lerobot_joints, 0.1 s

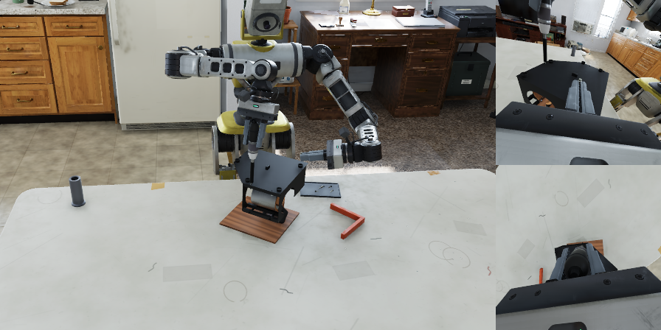R joints 108 21 -94 80 -94 95 -91, 547 -117 339, 29 -19 -94, -53 -85 1, 30. L joints 49 25 -37 67 -58 90 -80, 482 64 243, -29 -93 -20, -95 30 0, 2. Torso joints 422. Base. Camera 1886 -377 1037, -85 16 -49, 17 99 3
{"right_j1.pos": 108.1, "right_j2.pos": 21.3, "right_j3.pos": -94.4, "right_j4.pos": 79.6, "right_j5.pos": -93.9, "right_j6.pos": 95.4, "right_j7.pos": -91.2, "right_grip.pos": 27, "left_j1.pos": 49.3, "left_j2.pos": 25.5, "left_j3.pos": -36.6, "left_j4.pos": 66.7, "left_j5.pos": -58.4, "left_j6.pos": 90.3, "left_j7.pos": -79.9, "left_grip.pos": 1, "t1.pos": 422.4, "forward.pos": 0.0, "left.pos": 0.0, "turn_left.pos": 0.0}

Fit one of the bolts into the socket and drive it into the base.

{"right_j1.pos": 108.1, "right_j2.pos": 21.2, "right_j3.pos": -94.1, "right_j4.pos": 79.5, "right_j5.pos": -93.6, "right_j6.pos": 95.3, "right_j7.pos": -91.2, "right_grip.pos": 0, "left_j1.pos": 49.3, "left_j2.pos": 25.5, "left_j3.pos": -36.5, "left_j4.pos": 66.8, "left_j5.pos": -58.4, "left_j6.pos": 90.3, "left_j7.pos": -79.9, "left_grip.pos": 0, "t1.pos": 422.5, "forward.pos": 0.0, "left.pos": 0.0, "turn_left.pos": 0.0}
